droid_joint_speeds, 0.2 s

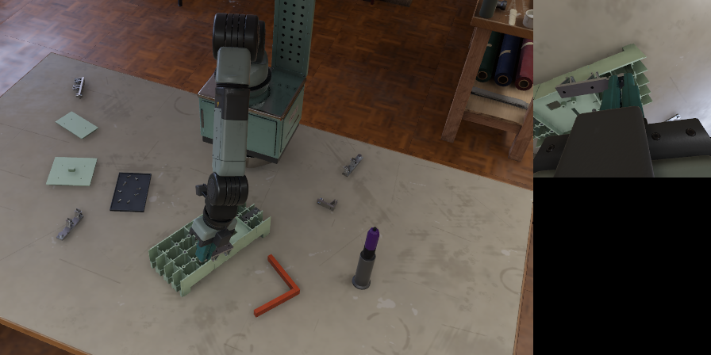R joints -20 49 0 91 -24 38 -22, 536 100 146, 14 -22 -97, 85 -47 23, 7. Camera 1345 531 1347, -66 -23 -72, -37 93 4

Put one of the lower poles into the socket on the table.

[1.03, 0.27, 0.71, -0.47, 0.38, 0.29, -1.25, 1.00]
